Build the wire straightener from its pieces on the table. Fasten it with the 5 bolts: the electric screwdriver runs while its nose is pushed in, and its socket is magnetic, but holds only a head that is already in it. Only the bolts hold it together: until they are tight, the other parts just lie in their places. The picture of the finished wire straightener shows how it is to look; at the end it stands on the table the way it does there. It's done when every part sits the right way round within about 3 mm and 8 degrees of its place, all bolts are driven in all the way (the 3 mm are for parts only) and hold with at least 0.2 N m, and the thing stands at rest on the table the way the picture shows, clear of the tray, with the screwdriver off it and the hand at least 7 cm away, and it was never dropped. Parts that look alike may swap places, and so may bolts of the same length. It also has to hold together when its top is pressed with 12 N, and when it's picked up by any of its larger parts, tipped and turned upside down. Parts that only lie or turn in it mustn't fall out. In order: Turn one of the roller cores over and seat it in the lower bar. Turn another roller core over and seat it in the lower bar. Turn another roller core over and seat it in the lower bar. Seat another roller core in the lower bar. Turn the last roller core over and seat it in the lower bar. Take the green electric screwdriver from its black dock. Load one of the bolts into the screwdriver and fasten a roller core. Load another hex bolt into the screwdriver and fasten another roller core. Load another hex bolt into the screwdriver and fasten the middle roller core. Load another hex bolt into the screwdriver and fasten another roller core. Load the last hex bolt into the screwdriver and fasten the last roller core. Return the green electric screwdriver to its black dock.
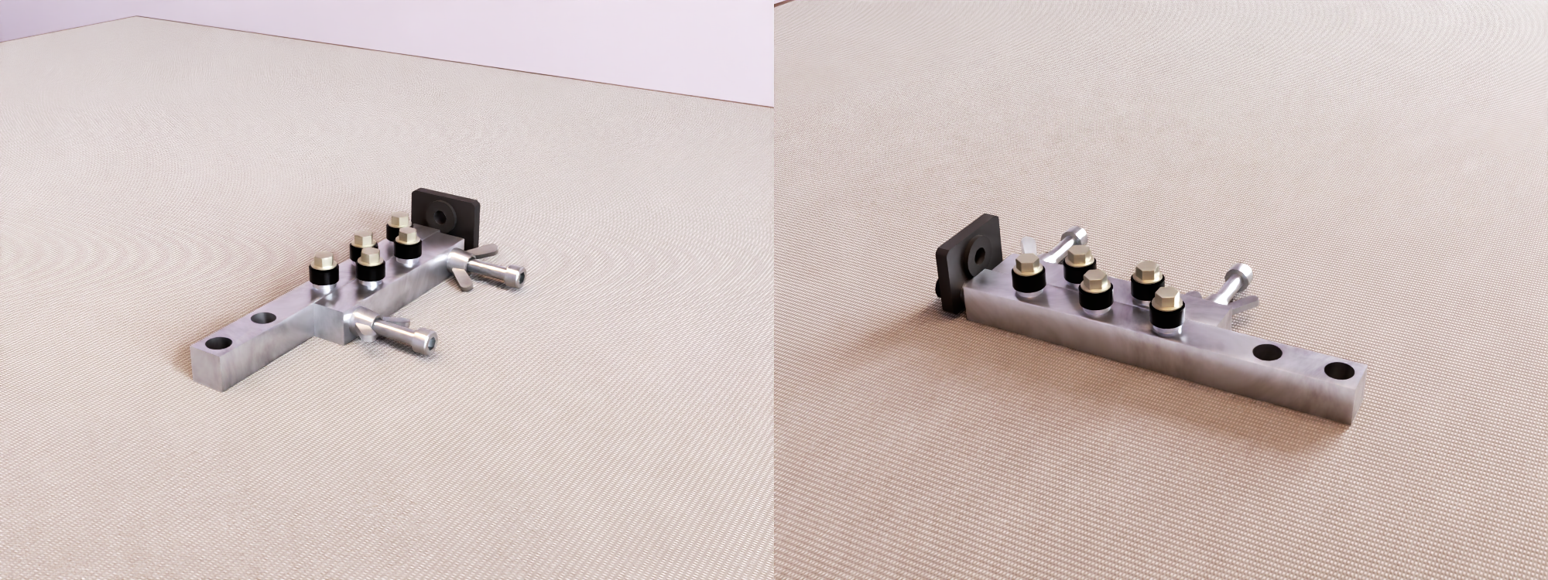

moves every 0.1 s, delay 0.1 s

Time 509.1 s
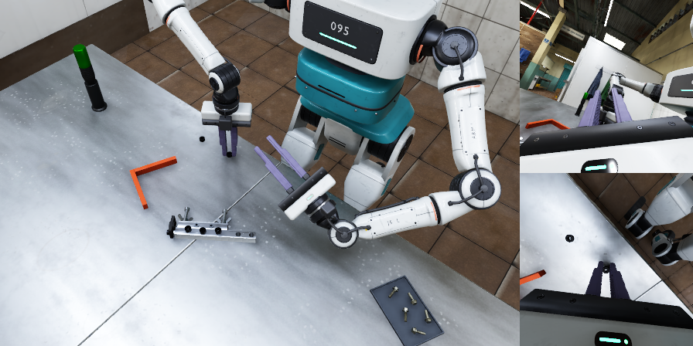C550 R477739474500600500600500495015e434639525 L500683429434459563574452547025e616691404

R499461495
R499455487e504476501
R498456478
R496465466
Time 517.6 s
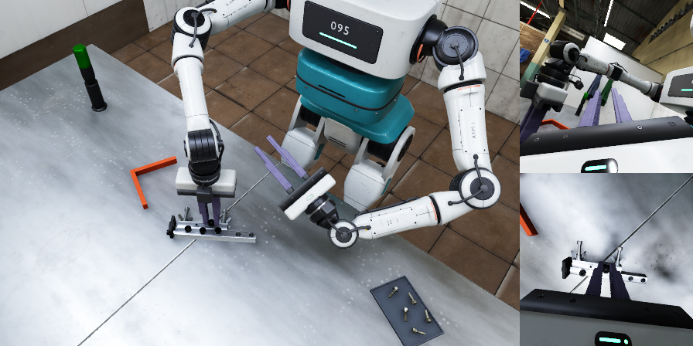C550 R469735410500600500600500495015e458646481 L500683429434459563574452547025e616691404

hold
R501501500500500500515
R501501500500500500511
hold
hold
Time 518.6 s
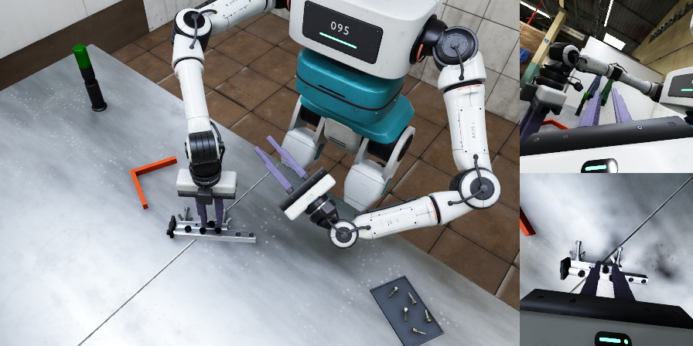C550 R470736410500600500600500495026e458646481 L500683429434459563574452547025e616691404

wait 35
R500499500 L499501501499500500500
R500494500 L496504506497500499500
R498486501 L491508513493501498500
R494475505 L483514524487502496500
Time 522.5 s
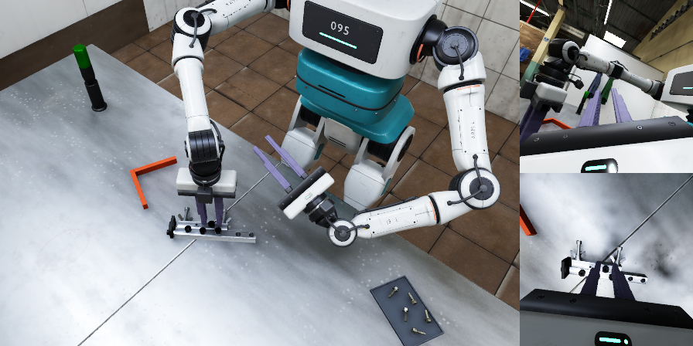C550 R469734410500600500600500495026e458646481 L499684431433462564573452548025e615691404

R488470510 L476520533482503494500
R478475519 L473523538479504493500
R469483526e479485527 L471525539478504493500
R465490531 L470526538477503493500
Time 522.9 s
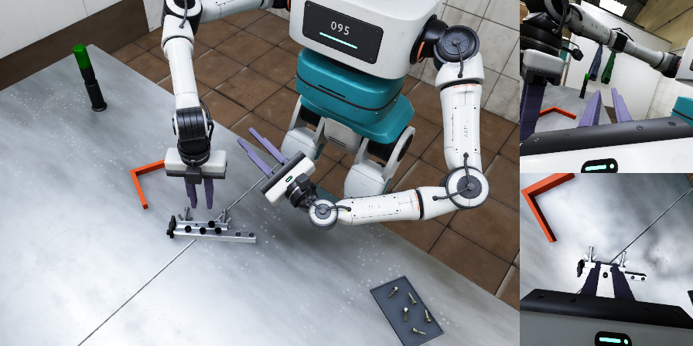C550 R462723416500600499600500495026e452639487 L488693446435487575573461557025e607688402

R464494533 L471525537477503493500e465473490
R463496533 L472524536477503493500
R464497533 L472525537477503492500
R465497533 L472525537477503492500
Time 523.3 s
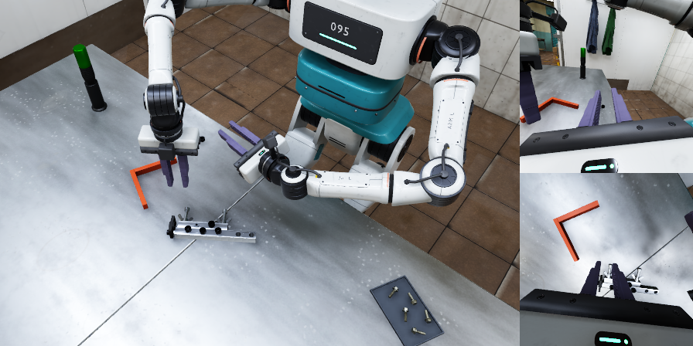C550 R446720430500600499600500495026e443636502 L475704462439520577572474564025e591678398

R466496533 L472525536477503493500
R465496533 L474526535477503493500
R464496532 L476528533477503493500
R464497531 L478530530479503493500
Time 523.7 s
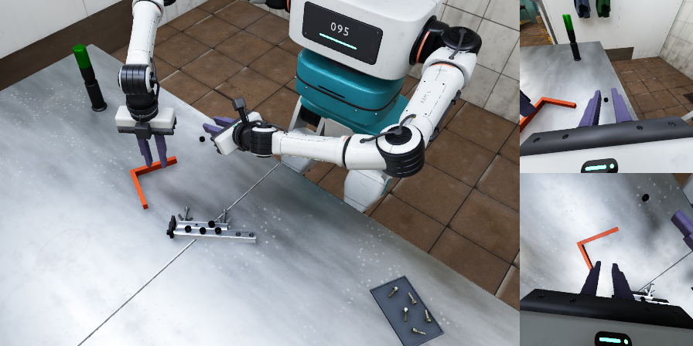C550 R430719445500600499600500495026e436635517 L463716478447551568574489566025e567659402

R465498530e495499523 L479530526482502494500
R469499526 L483530520487501496500
R476499521 L488527514492501498500
R483500516501500500500 L494522507
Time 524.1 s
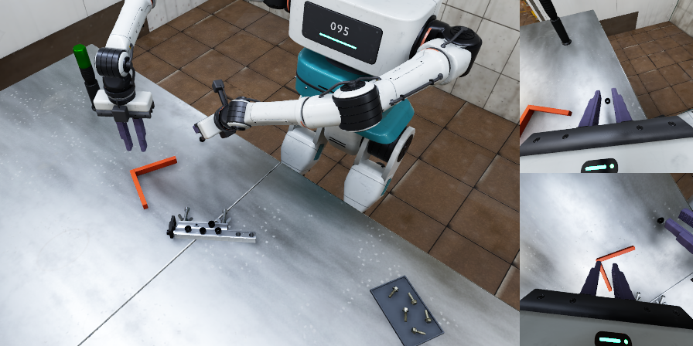C550 R416718457500600499600500495026e434636528 L455729489454570555576499565025e546647420

R489500510 L498514502
L500507500
R499500501
L500500500
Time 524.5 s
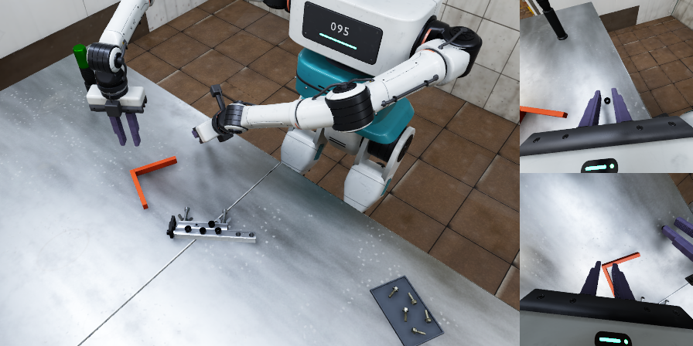C550 R412718461500600500600500495026e433636531 L454735490454570554576500565025e544651423

hold
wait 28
L500502500
L500506499
L500510499
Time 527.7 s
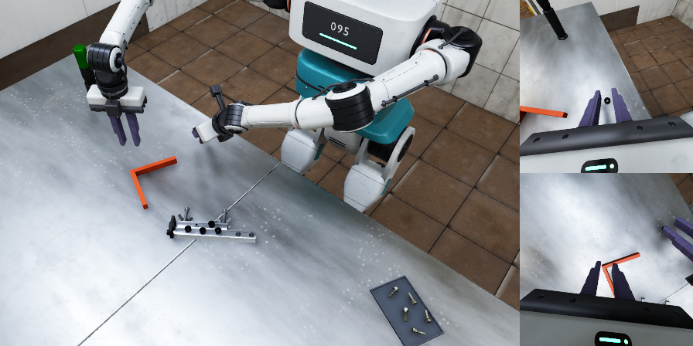C550 R412718461500600500600500495026e433636531 L454735490454570554576500565025e544651423

L500511499
L501509500
hold
hold
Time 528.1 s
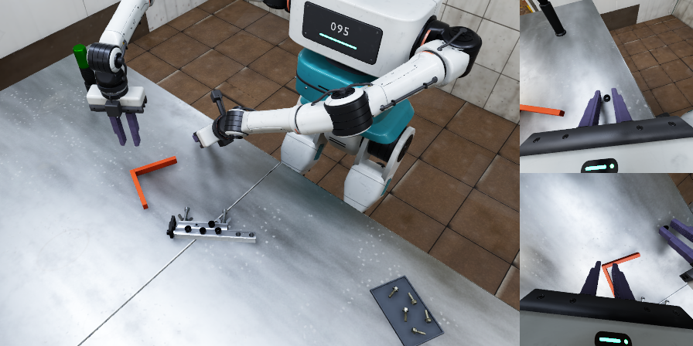C550 R412718461500600500600500495026e433636531 L454739489454570554576499565025e544655424

hold
L500500500499500500486
hold
L500500501500500500500
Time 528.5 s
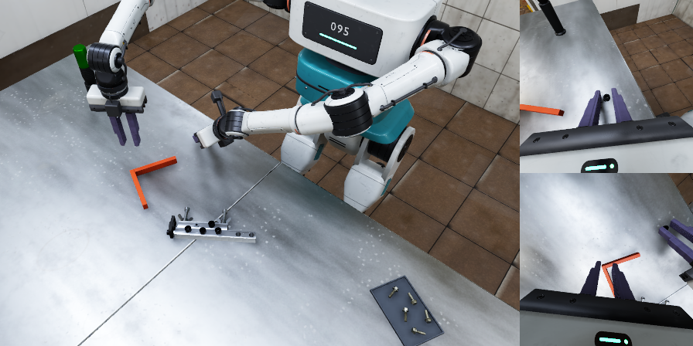C550 R412718461500600500600500495026e433636531 L454739489454571554576500565025e543654424

hold
hold
hold
hold
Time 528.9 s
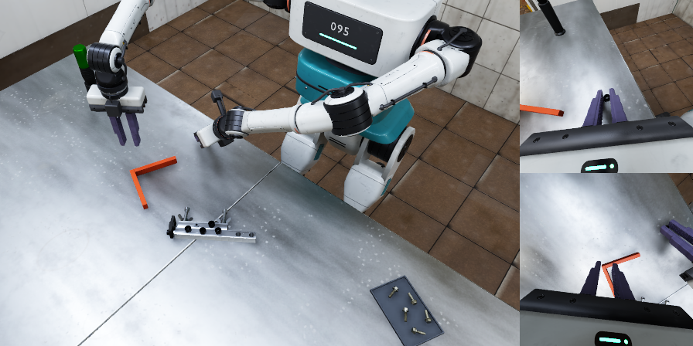C550 R412718461500600500600500495026e433636531 L454739490454571554576500565015e543654424

L500500500500500500494
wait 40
R501499499499500500500 L499498500
R504495497498500499500 L499493500
R509489493495499498500 L499485499501499499500
R518481486491499497500 L500476496505498498500e504487493
R525474480488499496500 L502471493510497496500
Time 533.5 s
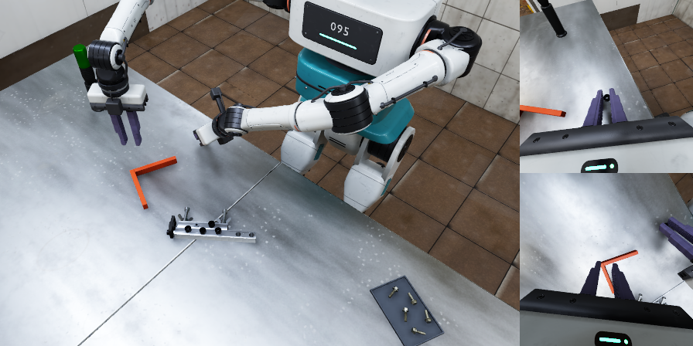C550 R413716460501600498600499496026e433636533 L454737490454571554576500565015e543652424

R529468476486498495500 L502470487516495494500
R531465474485497494500 L503472484521494491500
R531464473485498494500 L503474480525493490500
R531464472485498494500 L504477477527492489500
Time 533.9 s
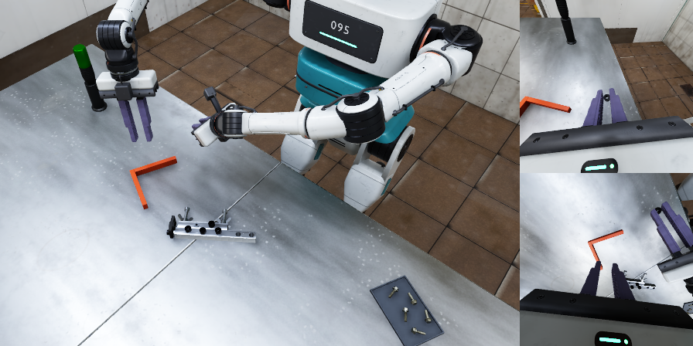C550 R424704451508597479600492499026e433634539 L454725485455563563571482568015e550653416

R531465473485498494500 L503480474527491489500
R531466474484497494500 L503483473527491489500
R531466474484497494500 L503484472527492489500
R531467474485498494500e501497503 L503485470526492489500
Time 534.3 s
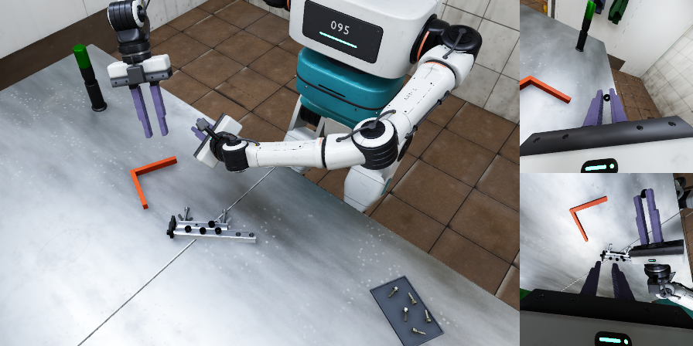C550 R440686437518587455598483507026e433633542 L456714473455539580554440559015e558665411

R529471475486498494500 L503485469526491489500
R526477476488498495500 L503484469527491489500
R521487477491499496500 L502484470527491489500
R516497480494499497500 L501485469526491489500
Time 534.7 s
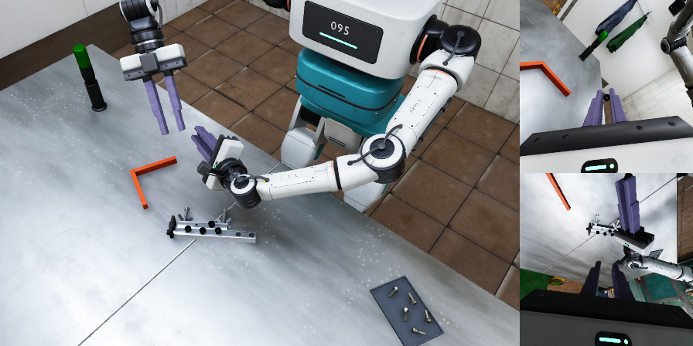C550 R453674426526575439596477514026e434632542 L458706460448513585535413535015e564674410

R510505485 L501485469526492489500
R505508491 L501484469526492489500
L501484469527491489500e516509494
L501486467527491489500
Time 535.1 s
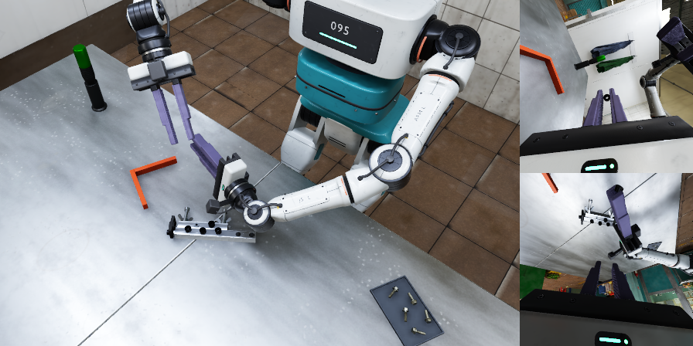C550 R458674420529571435596475516026e433633538 L458699446438490578516401500015e569680409

L500486466526491489500
L500485466526491489500
R500500500 L500485466526491489500
L501484466526492489500
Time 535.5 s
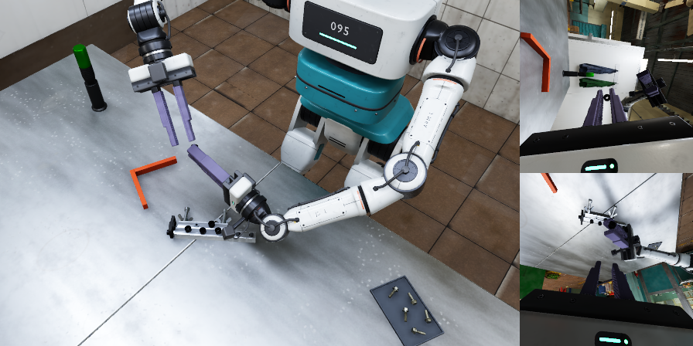C550 R458675420529571435596475516026e433634538 L458693431425473560502408462015e577684406

L501484467524492490500
L501483470521493492500
L499481480515495494500
L496481490508497496500
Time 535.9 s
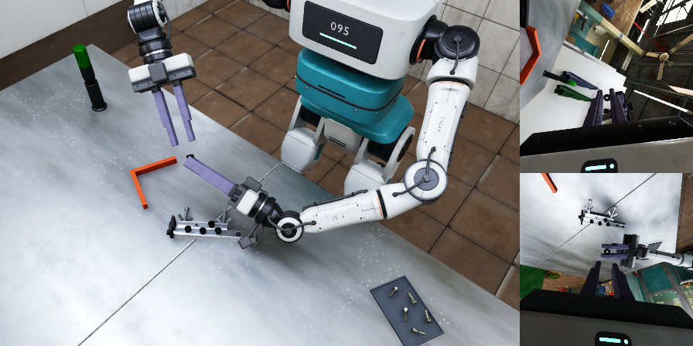C550 R458675420529571435596475516026e433634538 L459686417414467540496428431015e587685403

L496484500
L497490506501500500500
hold
hold
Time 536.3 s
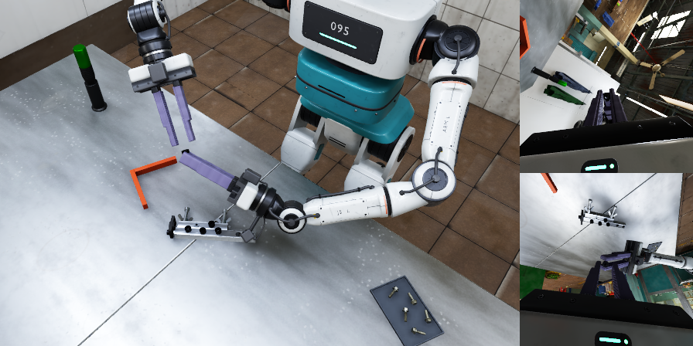C550 R458675420529571435596475516026e433634538 L457679415412467535495434425015e589683401

L500500500
hold
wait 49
R501504499
R501508498
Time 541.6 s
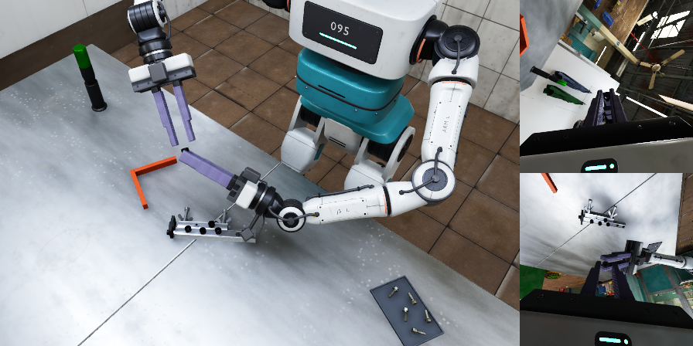C550 R458675420529571435596475516026e433634538 L457679416412467535495434425015e589683401

R502509497
R502508495
R501505496
hold
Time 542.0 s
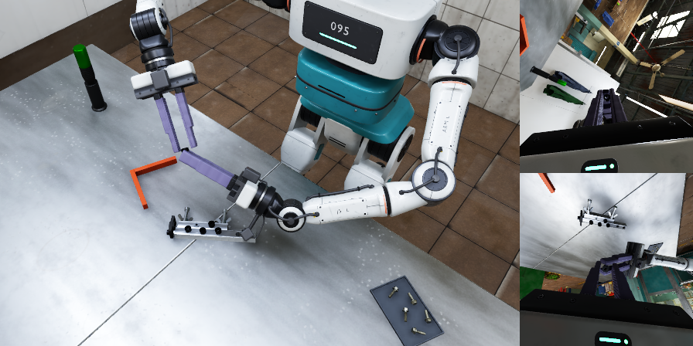C550 R459678418529571435596475516026e433635536 L457679416412467535495434425015e589683401

R500500500
R500500500499500500485
hold
hold
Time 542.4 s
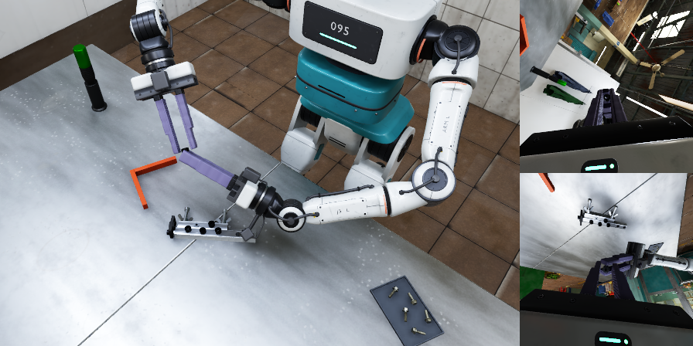C550 R459679418529570435596475516026e433635536 L457679416412467535495434425015e589683402

hold
hold
hold
R500500500500500500494
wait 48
L500500500500500500515
L500500500500500500510
hold
hold
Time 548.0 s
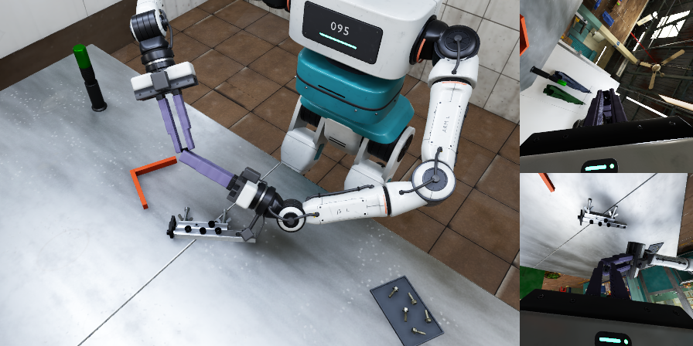C550 R459679418529570435596475516015e433635536 L457679416412467535495434425015e589683401

hold
hold
hold
R499498502 L503501499
R498494506 L509503497500500500490
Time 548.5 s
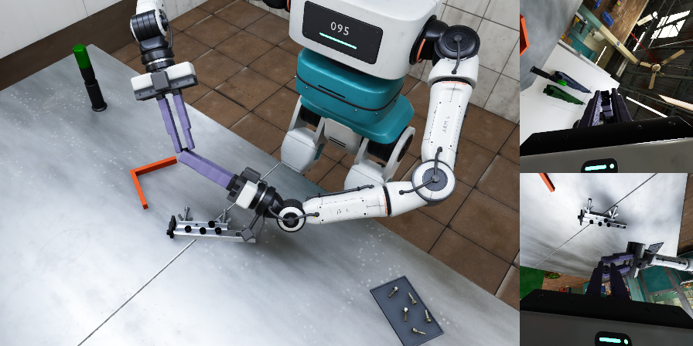C550 R459679418529570435596475516015e433635536 L457679416412467535495434425025e589683402

R498497506501500501500e501495504 L517506493498499501500
R498507503503500501500 L524509490494499502500e519497494
R500521498507501502500 L528510488488500503500
R501535494512502504500 L529509487480500506500
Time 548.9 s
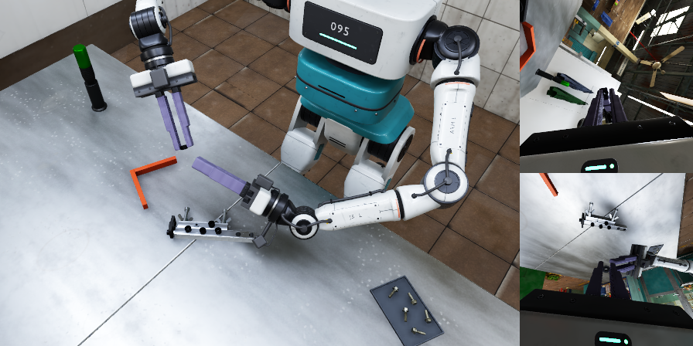C550 R458680420528572437596476515015e433634538 L466682412412468536497429430015e595683400

R502543491517502507500 L529510486475499508500
R502547491522503509500 L529510486472499509500
R502550491525504510500 L530510486470500509500
R501551492525504510500e525497435 L530511486470501509500
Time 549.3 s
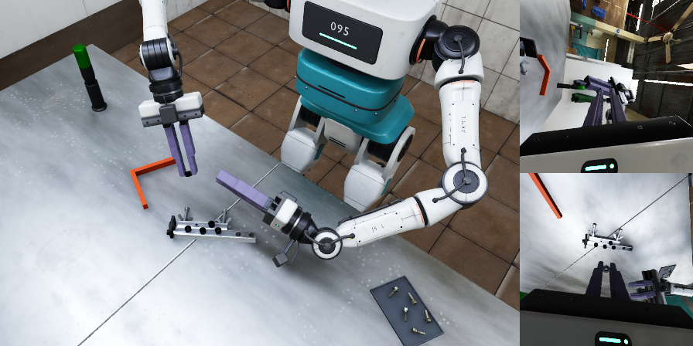C550 R459699416517590460598483505015e436632521 L479686406415474546508408462015e603680398

R500549493523504510500 L530512486470502509500
R501545495521504509500 L529513487470502509500
R502541496517502507500 L529511487471503509500
R502537496511501505500 L530511486471504508500e509486496
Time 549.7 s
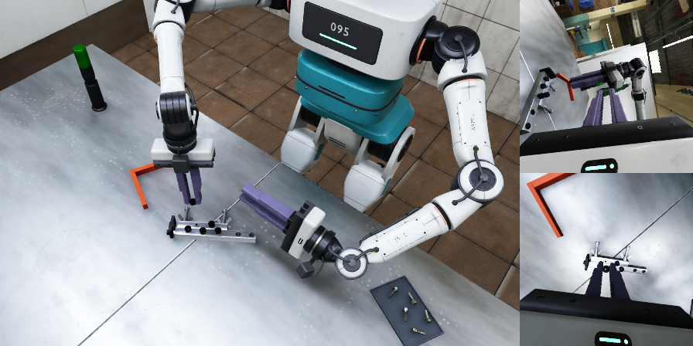C550 R459720413503600493600496496015e448634493 L492692400419487557521402507015e609677396

R501529497505501502500 L530512486470504508500
R500520498 L530512486470505508500
R500511499 L530512485471506508500
L530511485471507507500
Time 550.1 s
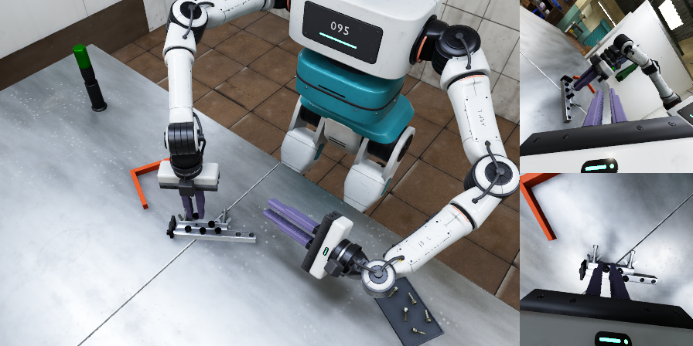C550 R460732412500600500600500495015e456642484 L505697394424505564534418547015e614672394

L530512485471508507500
L530512485471509506500
L530513485471510505500
L530513484471511505500
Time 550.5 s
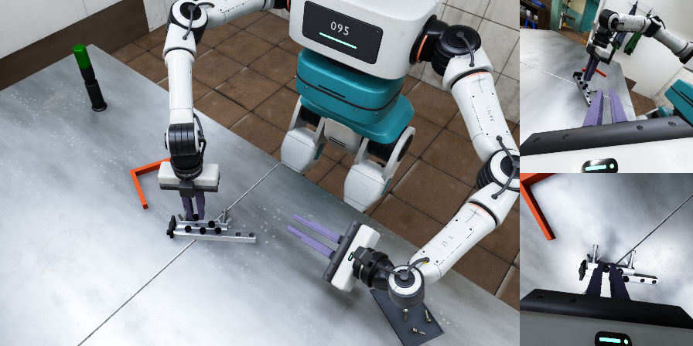C550 R460732412500600500600500495015e455642484 L519703387430527566548450572015e618667394

L530514484471512504500e510485498
L530514484472513503500
L530513484472514502500
L530513484473515502500
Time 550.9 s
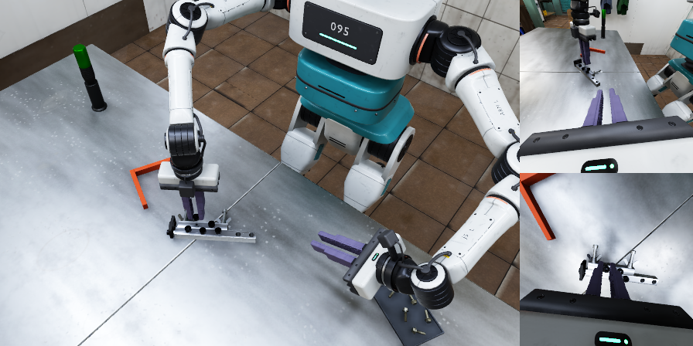C550 R460732412501600500600499495015e455643484 L532709380440552561564487575015e623661393

L532514482473516500500
L532513480473516498500
L532512480474517497500
L533512480475518496500
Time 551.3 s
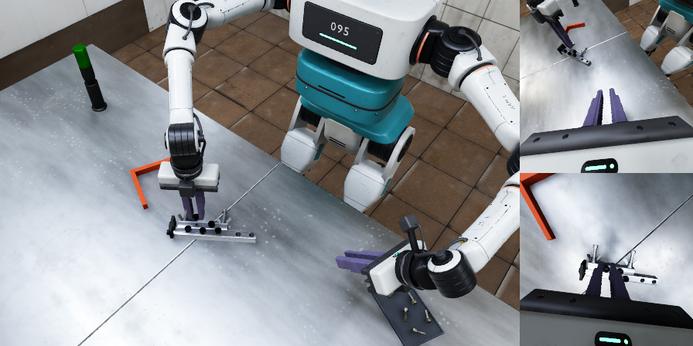C550 R460732412501600500600499495015e455642484 L546714372453575547581515557015e629656394

L533513481476519494500e511488503
L532512481477519492500
L532511481478519491500
L533512481479520489500
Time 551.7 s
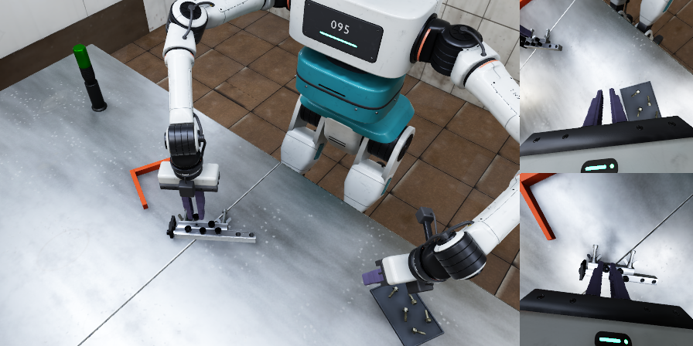C550 R460732412501600500600499495015e456642484 L561720363472592528595521524015e634651395

L533512481481519488500
L532515481483517487500
L528519483487514489500
L522522487492509492500
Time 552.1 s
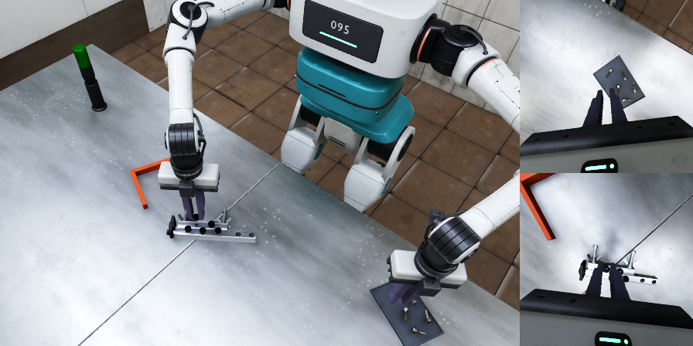C550 R460732412501600500600499495015e455642484 L575726355494600505600506493015e638650397

L515522492496504495500
L508519496
L502512498
hold
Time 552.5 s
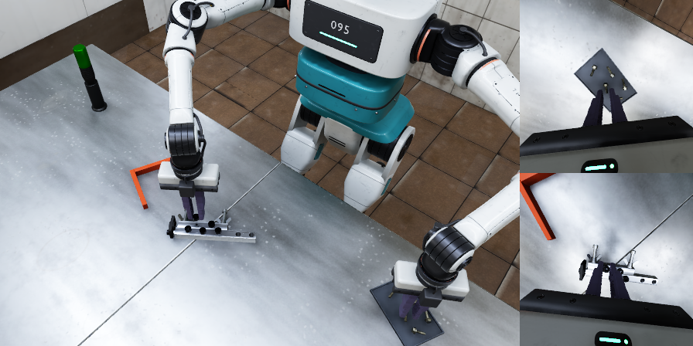C550 R460732412500600500600500495015e455642484 L581735352500600501599500487015e638652397

hold
hold
hold
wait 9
L500500500500501500500
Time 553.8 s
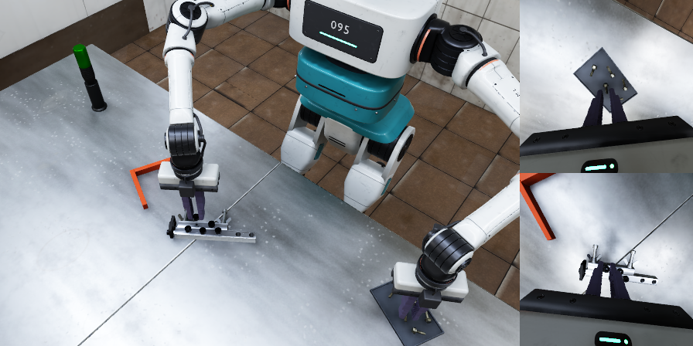C550 R460732412501600500600499495015e455642484 L580735352500600500599500487015e638652397

hold
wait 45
R500501499
R500502496
R500504493
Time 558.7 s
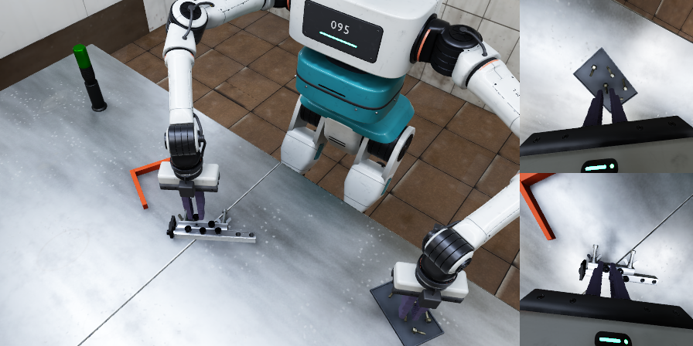C550 R460732412500600500600500495015e456642484 L580735352500600500599500486015e638652397

R500506494
R500507497500500501500
R500506499
R500505499
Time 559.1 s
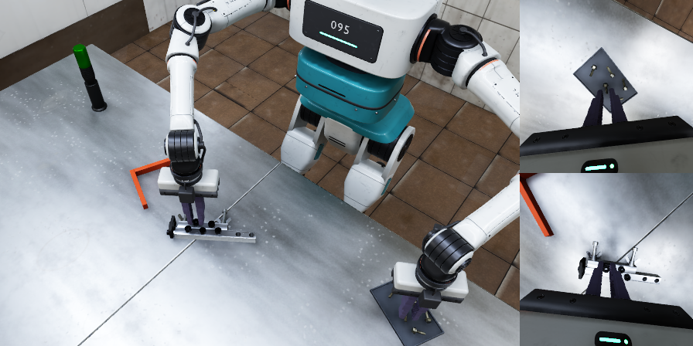C550 R460734410500600500600499495015e458645481 L580735352500600500599500486015e638652397

hold
R500501500500500500515
R500501500500500500510
hold
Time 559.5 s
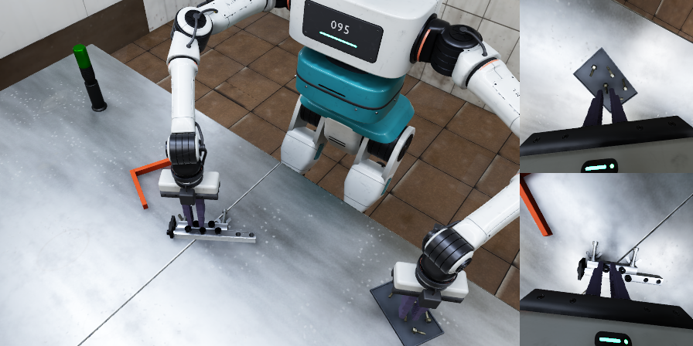C550 R460736409500600500600500495015e458645481 L580735352500600500599500486015e638652397

hold
R500500500
hold
hold
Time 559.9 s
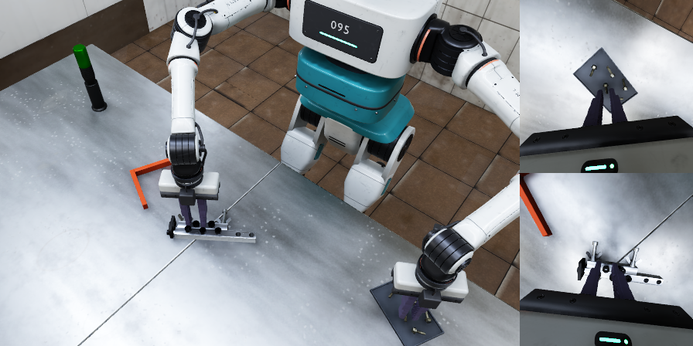C550 R460736410500600500600500495025e458645481 L580735352500600500599500486015e638652397

hold
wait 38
R500497500
R500491500
R498482502500499500500
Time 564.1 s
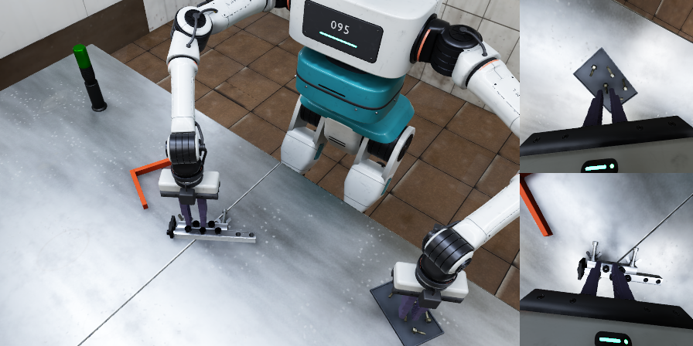C550 R460735410500600500600500495025e458645481 L580735352500600500599500486015e638652397

R495472506500498500500
R489466514500495500531
R481468524500492499500
R474473532501489499500
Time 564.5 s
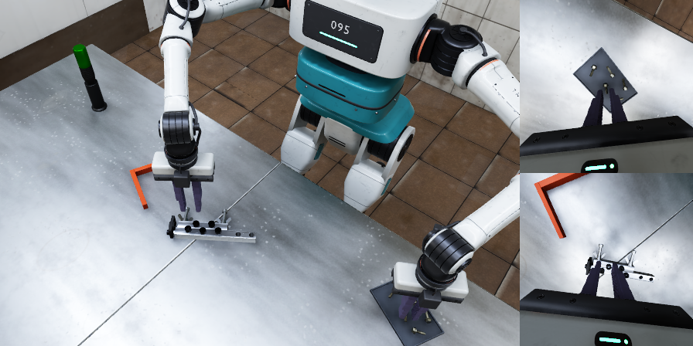C550 R456722414500600499600500501025e454638485 L580735352500600501599500486015e638652397

R471478536501488500500
R471481538500487500500
R471482539500487499500
R470482539501487500500
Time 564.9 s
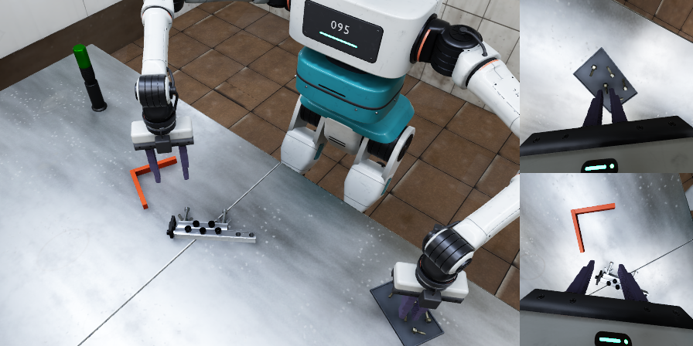C550 R444713430500600499598500520056e443631502 L580735352500600501599500486015e638652397

R470483538501487500500
R470483538501487500500e491493536
R469483538501487500500 Le500497500
R469482538501486500500
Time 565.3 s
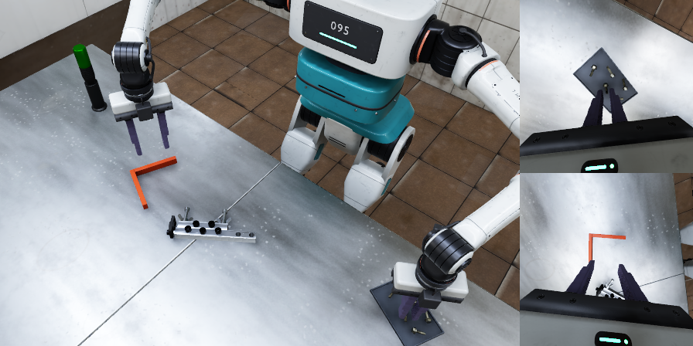C550 R430705446500600499592501539056e437628519 L580735352500600501599500486015e638653397

R469481537501486500500
R470483538501487500500
R471482537501487500500
R472483537501487500500
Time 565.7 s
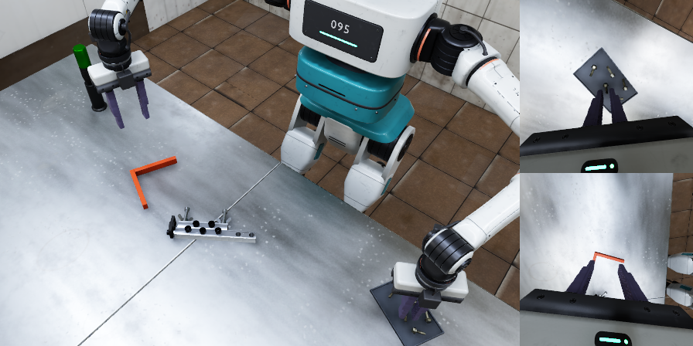C550 R416697463500600499582500557056e435627535 L580735352500600501599500486015e638652397

R471483537501487500500
R471484537501487500500
R471485537500487500500
R471486538500487500500
